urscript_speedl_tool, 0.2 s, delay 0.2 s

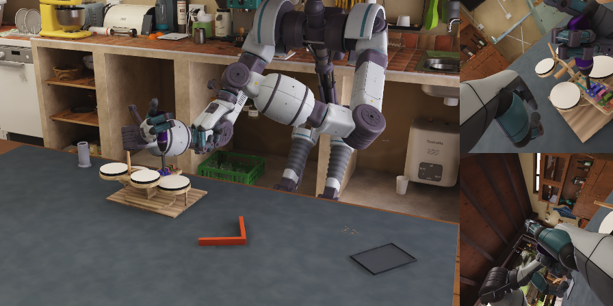R -151 510 1621, 92 -38 -8, -15 -16 -98, 0, tips 89 115 98, 31 47 96, 7 38 77. L -69 612 1553, 0 100 0, 62 0 79, 0, tips 24 -44 134, 27 -72 135, 9 -54 93. Base. Camera 1547, 0 37 93, 100 0 0

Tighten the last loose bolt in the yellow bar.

speedl(in_tool([0.027, -0.014, -0.037, 0.00, 0.01, -0.01]), a=5) # right
rq_move(255) # right
set_thumb([0.000, 0.000, 0.000]) # right
set_index([0.000, 0.000, 0.000]) # right
set_middle([0.000, 0.000, 0.000]) # right
speedl(in_tool([0.000, 0.000, 0.000, 0.00, 0.00, 0.00]), a=5) # left
rq_move(255) # left
set_thumb([0.000, 0.000, 0.000]) # left
set_index([0.000, 0.000, 0.000]) # left
set_middle([0.000, 0.000, 0.000]) # left
set_base([0.000, 0.000, 0.00])
